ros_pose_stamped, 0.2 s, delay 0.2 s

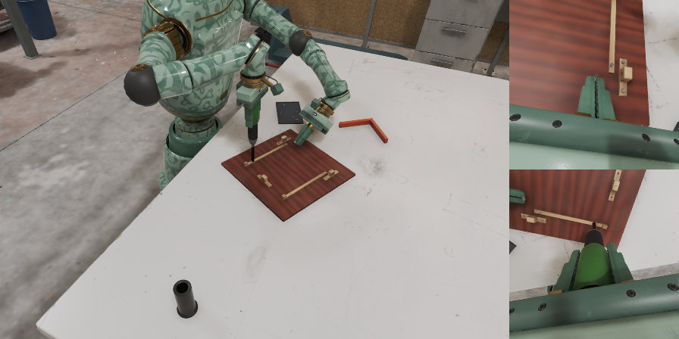R 422 -276 178, 0 0 -100, -1 -100 0, 36. L 525 -124 23, -37 -61 -70, -86 51 0, 2. Base. Camera 815 -1074 792, -32 66 -68, 90 44 0
right_pose: {position: {x: 0.4222, y: -0.2758, z: 0.1778}, orientation: {x: 1.000, y: -0.003, z: -0.002, w: 0.000}}
right_gripper: {position: 0.0364}
left_pose: {position: {x: 0.5247, y: -0.1243, z: 0.0231}, orientation: {x: 0.457, y: -0.800, z: 0.190, w: 0.338}}
left_gripper: {position: 0.0017}
base: {forward: 0.0000, left: 0.0000, turn_left: 0.000}

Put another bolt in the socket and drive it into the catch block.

right_pose: {position: {x: 0.4233, y: -0.2725, z: 0.2036}, orientation: {x: 1.000, y: -0.003, z: 0.004, w: -0.011}}
right_gripper: {position: 0.0008}
left_pose: {position: {x: 0.5250, y: -0.1242, z: 0.0196}, orientation: {x: 0.457, y: -0.801, z: 0.189, w: 0.337}}
left_gripper: {position: 0.0000}
base: {forward: 0.0000, left: 0.0001, turn_left: 0.000}
